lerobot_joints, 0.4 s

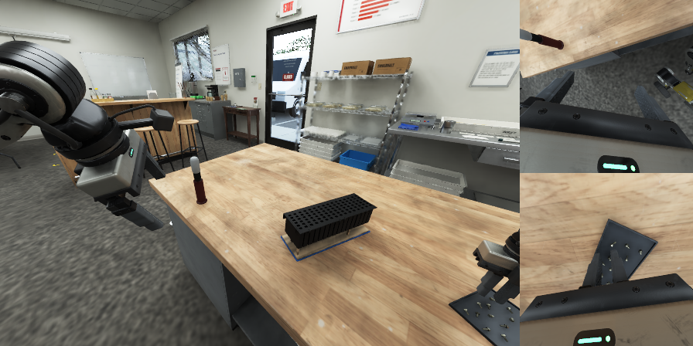R joints 75 59 -82 64 -94 83 29, 496 -457 34, -3 2 -100, -40 -92 -1, 17. L joints 98 77 -61 134 -83 102 -2, 347 281 289, 42 0 -91, -78 -51 -36, 108. Torso joints 335. Base. Camera 129 22 478, 87 22 -45, 24 -97 0
{"right_j1.pos": 74.6, "right_j2.pos": 58.8, "right_j3.pos": -82.3, "right_j4.pos": 64.2, "right_j5.pos": -93.8, "right_j6.pos": 83.2, "right_j7.pos": 28.7, "right_grip.pos": 15, "left_j1.pos": 98.4, "left_j2.pos": 76.6, "left_j3.pos": -60.5, "left_j4.pos": 134.3, "left_j5.pos": -83.2, "left_j6.pos": 102.0, "left_j7.pos": -1.6, "left_grip.pos": 98, "t1.pos": 334.9, "forward.pos": 0.0, "left.pos": 0.0, "turn_left.pos": 0.0}

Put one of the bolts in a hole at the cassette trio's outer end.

{"right_j1.pos": 73.2, "right_j2.pos": 59.7, "right_j3.pos": -82.5, "right_j4.pos": 65.5, "right_j5.pos": -93.8, "right_j6.pos": 81.7, "right_j7.pos": 29.8, "right_grip.pos": 12, "left_j1.pos": 98.4, "left_j2.pos": 76.5, "left_j3.pos": -60.5, "left_j4.pos": 134.3, "left_j5.pos": -83.2, "left_j6.pos": 102.0, "left_j7.pos": -1.6, "left_grip.pos": 98, "t1.pos": 334.9, "forward.pos": 0.0, "left.pos": 0.0, "turn_left.pos": 0.0}
